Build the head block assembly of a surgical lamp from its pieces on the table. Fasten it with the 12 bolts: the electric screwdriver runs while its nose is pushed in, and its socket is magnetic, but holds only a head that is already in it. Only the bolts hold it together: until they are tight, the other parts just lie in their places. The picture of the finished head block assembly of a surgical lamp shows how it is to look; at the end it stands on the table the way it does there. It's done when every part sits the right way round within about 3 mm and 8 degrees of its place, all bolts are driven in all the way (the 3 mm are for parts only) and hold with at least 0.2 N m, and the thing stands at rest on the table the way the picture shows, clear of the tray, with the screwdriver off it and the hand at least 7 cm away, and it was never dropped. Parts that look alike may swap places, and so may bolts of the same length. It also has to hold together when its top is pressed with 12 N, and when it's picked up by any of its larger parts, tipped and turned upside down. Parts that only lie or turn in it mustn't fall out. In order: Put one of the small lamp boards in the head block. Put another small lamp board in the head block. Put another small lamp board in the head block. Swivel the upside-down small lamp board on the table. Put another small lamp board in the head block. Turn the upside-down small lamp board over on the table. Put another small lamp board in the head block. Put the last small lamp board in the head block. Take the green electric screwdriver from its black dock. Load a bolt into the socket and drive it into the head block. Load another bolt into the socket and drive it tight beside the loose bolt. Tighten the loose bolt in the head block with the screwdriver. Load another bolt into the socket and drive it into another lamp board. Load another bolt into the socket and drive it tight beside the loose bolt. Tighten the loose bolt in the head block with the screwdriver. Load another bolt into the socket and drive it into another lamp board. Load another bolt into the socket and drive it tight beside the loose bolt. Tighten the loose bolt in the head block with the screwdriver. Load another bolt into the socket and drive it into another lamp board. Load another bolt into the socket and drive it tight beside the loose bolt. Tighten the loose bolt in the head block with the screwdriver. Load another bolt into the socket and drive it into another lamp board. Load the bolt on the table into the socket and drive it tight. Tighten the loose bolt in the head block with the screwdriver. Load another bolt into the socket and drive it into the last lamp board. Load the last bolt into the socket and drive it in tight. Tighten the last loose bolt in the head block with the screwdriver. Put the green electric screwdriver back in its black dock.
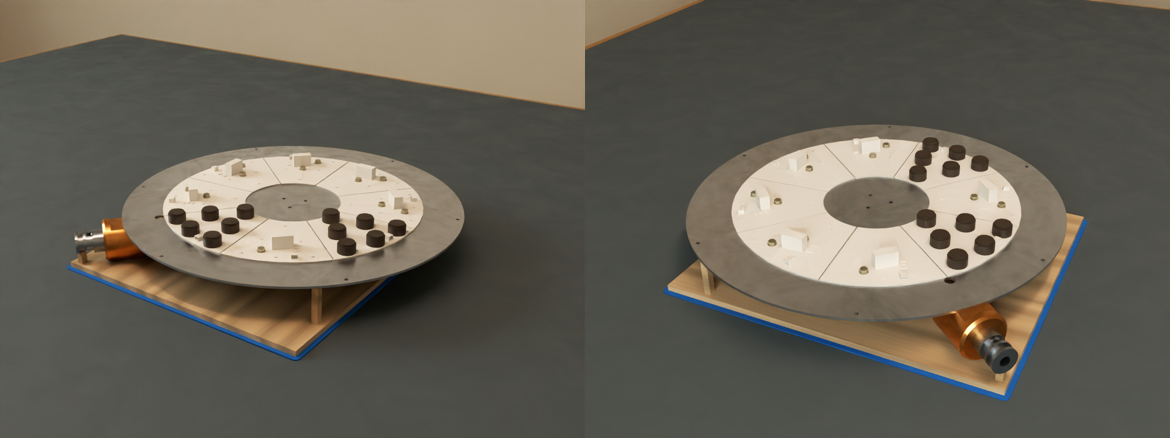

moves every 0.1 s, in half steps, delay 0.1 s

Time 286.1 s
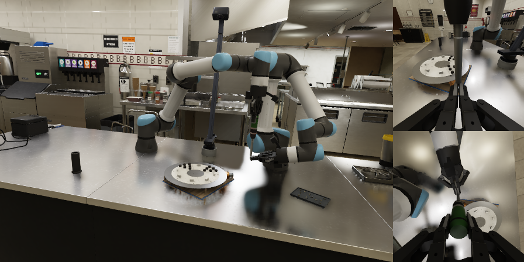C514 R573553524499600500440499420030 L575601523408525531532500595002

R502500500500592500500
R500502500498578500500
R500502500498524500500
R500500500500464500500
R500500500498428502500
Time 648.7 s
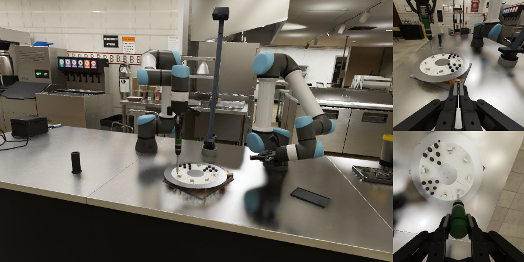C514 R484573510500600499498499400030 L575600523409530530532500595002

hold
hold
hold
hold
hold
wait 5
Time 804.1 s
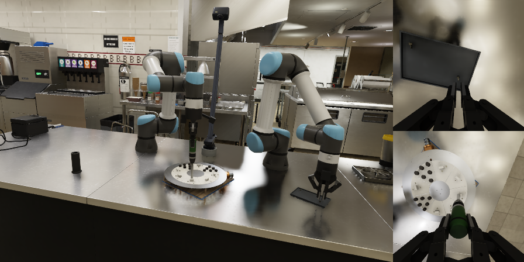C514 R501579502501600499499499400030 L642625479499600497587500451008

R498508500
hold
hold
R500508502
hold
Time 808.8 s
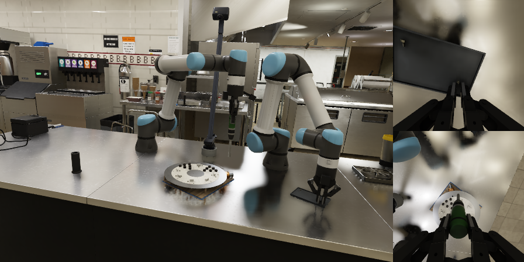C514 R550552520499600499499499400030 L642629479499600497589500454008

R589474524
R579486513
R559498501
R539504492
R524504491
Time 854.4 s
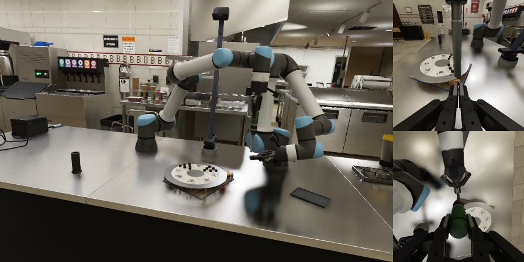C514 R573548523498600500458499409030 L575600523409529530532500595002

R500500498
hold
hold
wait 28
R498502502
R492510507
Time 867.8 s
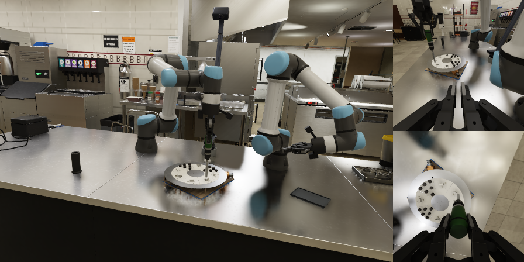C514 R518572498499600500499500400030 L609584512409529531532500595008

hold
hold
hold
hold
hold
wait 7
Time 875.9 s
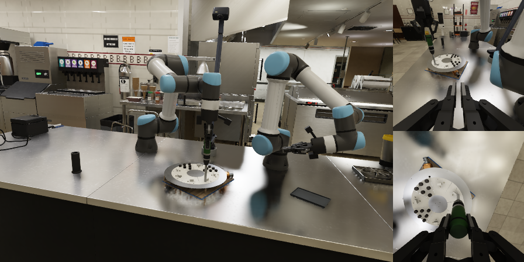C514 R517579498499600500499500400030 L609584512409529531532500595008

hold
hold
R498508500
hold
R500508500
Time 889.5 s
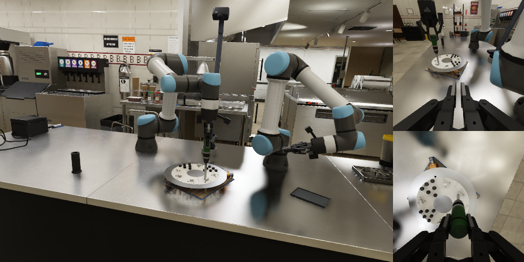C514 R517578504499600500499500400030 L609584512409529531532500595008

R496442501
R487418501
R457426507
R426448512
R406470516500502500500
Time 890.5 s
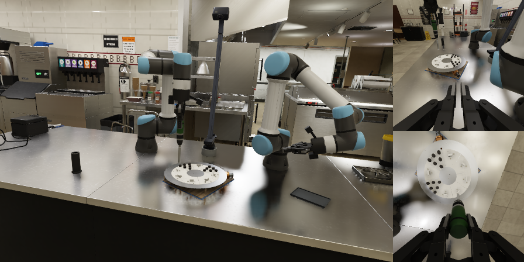C514 R483560509500600499498499400030 L609584512409529530532500595008

R399492515
R399492515500502502500
R400492517
R400490519
R399490521
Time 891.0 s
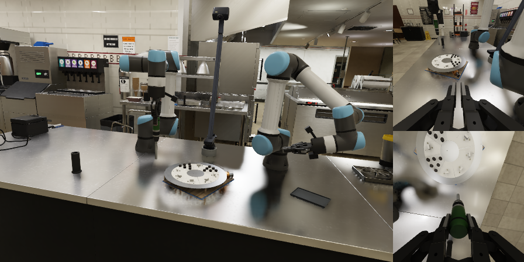C514 R455559514500600499497499400030 L609584512409529530532500595008

R399492521
R400496519502502502500
R400496519
R400494519
R400492519
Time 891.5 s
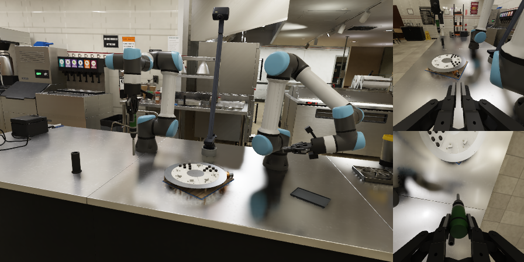C514 R428557519500600499496499400030 L609584512409529530532500595008

R396492518
R396490518
R398492518
R396492516500502502500
R396494516
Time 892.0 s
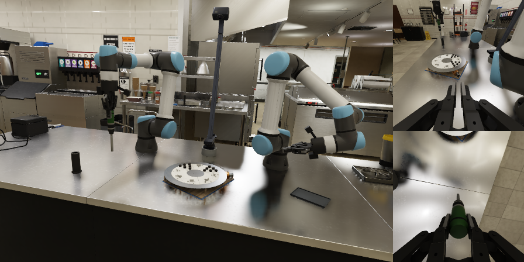C514 R397555524499600499496499400030 L609584512409529530532500595008

R400496517
R400496517
R398494516
R400494517
R404496518
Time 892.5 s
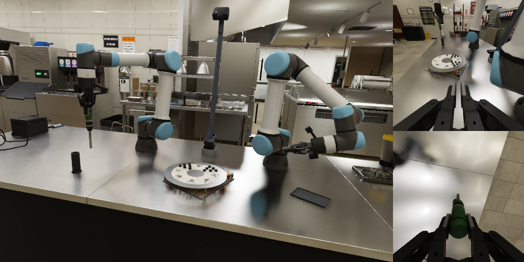C514 R373554529499600499496499400030 L609584512409529530532500595008

R413500516
R428506511
R456516505502502502500
R481522502
R496520501
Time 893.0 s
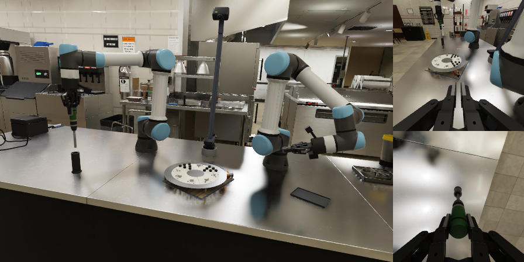C514 R354558532499600500495499400030 L609584512409529531532500595008

R500512500
R500506500
hold
hold
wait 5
R500506500
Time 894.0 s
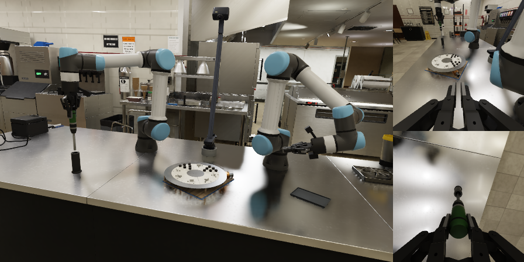C514 R354560532498600499495499400030 L609584512409529531532500595008

R500514498
R500516500
R500516500
R498518500
R498518500
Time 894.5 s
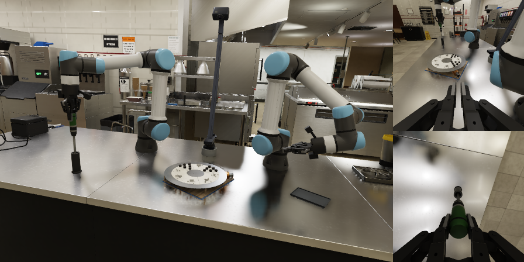C514 R354564532498600499495499400030 L609584512409529531532500595008

R500522502
R500528502
R500536502
R500542500
R502546500
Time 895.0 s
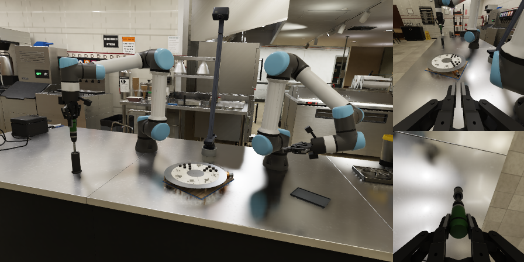C514 R353573532499600499495499400030 L609584512409529531532500595008

R502546500
R500540500
R500538500
R500532498
R500522498
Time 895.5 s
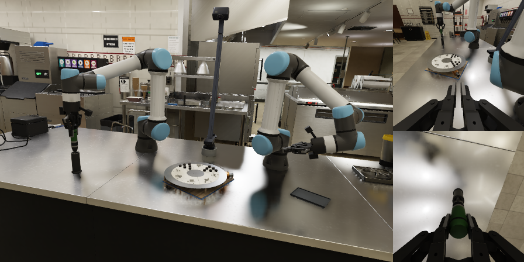C514 R354584532499600500495499400030 L609584512409529531532500595008

R500514500
R500512500
R500506500
hold
hold
hold
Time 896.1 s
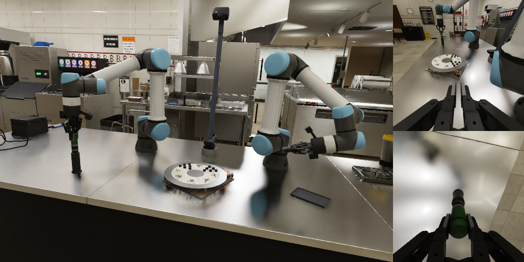C514 R354587532499600500495499400030 L609584512409529531532500595008

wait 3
R500500500498500500532
hold
hold
R500500500
R500494500
R500480500
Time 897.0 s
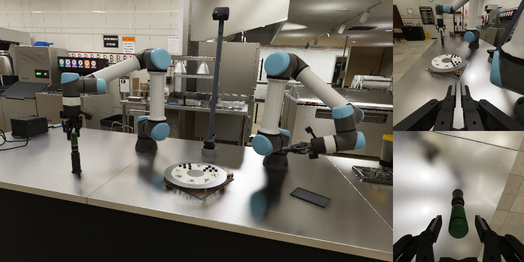C514 R354587532499600499495499400062 L609584512409529531532500595008

R500460500
R502440500
R502430500
R502434500
R500446500
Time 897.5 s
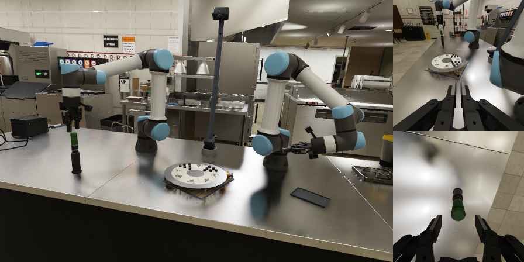C514 R354575532498600498495498400062 L609584512409529531532500595008

R500464500
R500474500
R500486500
R500490500
hold
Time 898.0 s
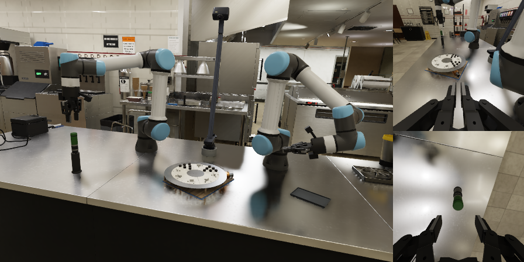C514 R354565532499600499495499400062 L609584512409529531532500595008

hold
hold
hold
hold
hold
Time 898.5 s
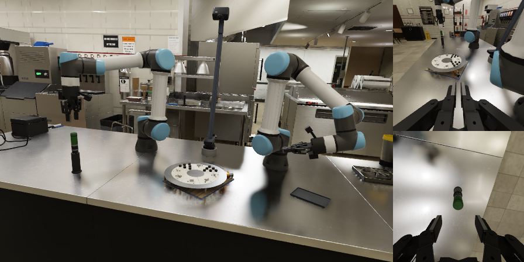C514 R354565532499600499495499400062 L609584512409529531532500595008

hold
hold
hold
hold
hold
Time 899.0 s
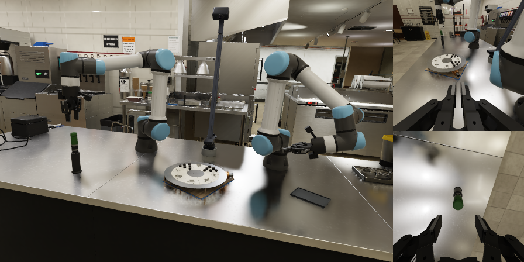C514 R354565532499600499495499400062 L609584512409529531532500595008

done
